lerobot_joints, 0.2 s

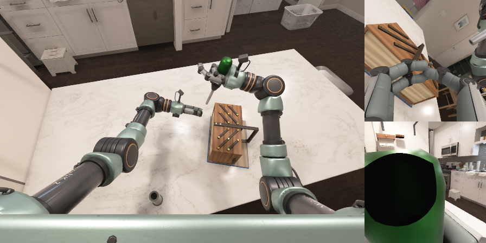R joints 19 8 99 97 -70 26, 566 -56 452, 28 95 15, 96 -29 1, 0, tips 0 6 137, 12 -31 60, -12 -31 61. L joints 40 -10 34 73 -87 32, 560 -92 205, -13 -98 -17, -68 -3 73, 0, tips 0 5 129, 12 -4 130, -12 -4 130. Torso joints 796. Base. Head 0 56. Camera 126 -1 785, 56 0 -83, 0 -100 0
{"right_j1.pos": 19.5, "right_j2.pos": 7.6, "right_j3.pos": 99.0, "right_j4.pos": 97.2, "right_j5.pos": -70.2, "right_j6.pos": 26.4, "right_grip.pos": 0, "right_thumb_x.pos": 0.0, "right_thumb_y.pos": 6.2, "right_thumb_z.pos": 136.5, "right_index_x.pos": 11.5, "right_index_y.pos": -30.6, "right_index_z.pos": 59.7, "right_middle_x.pos": -11.5, "right_middle_y.pos": -30.7, "right_middle_z.pos": 61.4, "left_j1.pos": 39.8, "left_j2.pos": -9.7, "left_j3.pos": 33.8, "left_j4.pos": 73.1, "left_j5.pos": -86.7, "left_j6.pos": 32.3, "left_grip.pos": 0, "left_thumb_x.pos": 0.0, "left_thumb_y.pos": 4.8, "left_thumb_z.pos": 128.7, "left_index_x.pos": 11.5, "left_index_y.pos": -4.3, "left_index_z.pos": 129.8, "left_middle_x.pos": -11.5, "left_middle_y.pos": -4.4, "left_middle_z.pos": 130.2, "t1.pos": 795.9, "forward.pos": 0.0, "left.pos": 0.0, "turn_left.pos": 0.0, "pan.pos": 0.1, "tilt.pos": 56.0}

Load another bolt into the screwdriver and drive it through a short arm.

{"right_j1.pos": 19.6, "right_j2.pos": 7.6, "right_j3.pos": 99.3, "right_j4.pos": 96.7, "right_j5.pos": -70.4, "right_j6.pos": 27.0, "right_grip.pos": 0, "right_thumb_x.pos": 0.0, "right_thumb_y.pos": 18.0, "right_thumb_z.pos": 130.3, "right_index_x.pos": 10.5, "right_index_y.pos": 11.3, "right_index_z.pos": 20.7, "right_middle_x.pos": -10.5, "right_middle_y.pos": 11.2, "right_middle_z.pos": 20.5, "left_j1.pos": 39.2, "left_j2.pos": -9.8, "left_j3.pos": 34.8, "left_j4.pos": 73.4, "left_j5.pos": -86.4, "left_j6.pos": 32.7, "left_grip.pos": 0, "left_thumb_x.pos": 0.0, "left_thumb_y.pos": 1.8, "left_thumb_z.pos": 126.7, "left_index_x.pos": 11.5, "left_index_y.pos": -1.5, "left_index_z.pos": 128.9, "left_middle_x.pos": -11.5, "left_middle_y.pos": -1.5, "left_middle_z.pos": 128.3, "t1.pos": 796.0, "forward.pos": 0.0, "left.pos": 0.0, "turn_left.pos": 0.0, "pan.pos": 0.1, "tilt.pos": 56.1}
